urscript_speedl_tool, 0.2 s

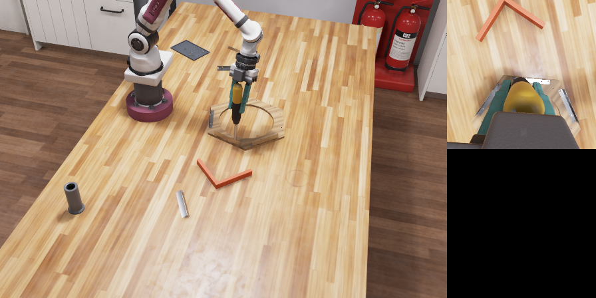R 63 947 1270, -16 96 -25, -84 0 54, 31. Camera 1107, 1 66 75, 100 -2 0

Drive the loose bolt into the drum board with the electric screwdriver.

speedl(in_tool([-0.003, 0.001, -0.001, 0.01, 0.03, 0.00]), a=5)
rq_move(255)
